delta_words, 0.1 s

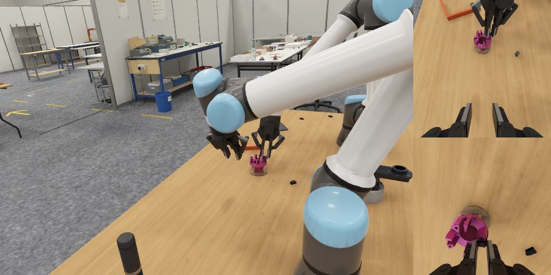R 192 497 1000, -17 97 -18, 96 13 -24, 14. L 50 393 806, 21 90 38, 87 0 -49, 31. Camera 586, -3 38 92, 100 8 0

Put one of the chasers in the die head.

R right 2 down 2 near 1 tipaway 0 close 6 L right 0
